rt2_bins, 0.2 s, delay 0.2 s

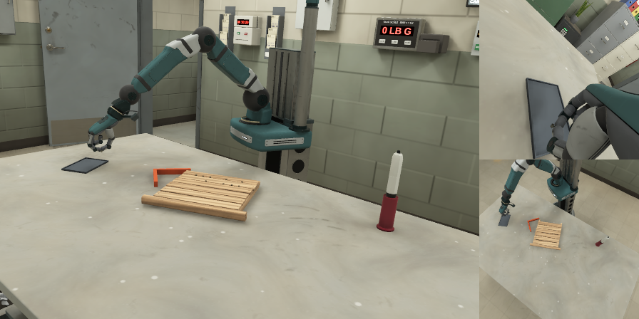R 714 44 45, 1 -6 -100, 99 13 0, 0, tips 18 40 106, 19 53 107, 6 45 64. Base. Camera 905 1599 501, -42 -86 -29, -90 42 6

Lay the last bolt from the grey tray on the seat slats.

0 114 157 131 130 128 137 255 128 128 128 128 128 128 128 128 129 128 128 128
